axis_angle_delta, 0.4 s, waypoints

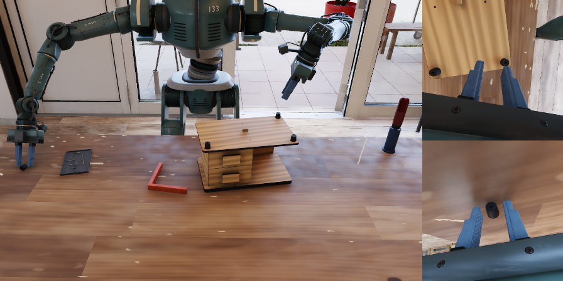R 451 -612 20, 57 -1 -82, 2 100 0, 32. L 399 303 277, -6 -37 -93, -99 17 0, 26. Base. Camera 1469 74 753, -85 -1 -53, -2 100 0

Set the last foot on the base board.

right position: -0.1 -0.1 -0.9
left position: 0.0 0.0 0.0
base: 0.0 0.0 0.0
